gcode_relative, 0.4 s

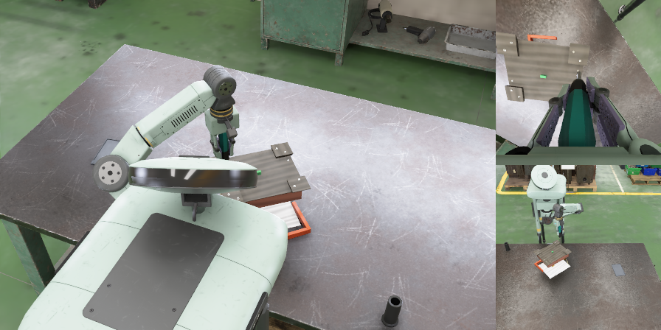R 567 139 342, 1 0 -100, -72 70 -1, 27. Base. Camera -529 -409 1448, 67 29 -69, 39 -92 -1

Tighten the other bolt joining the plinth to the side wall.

G91 G1 X-0.6 Y-1.7 Z-0.3 A-0.1 B0.3 C45.3 S0.1
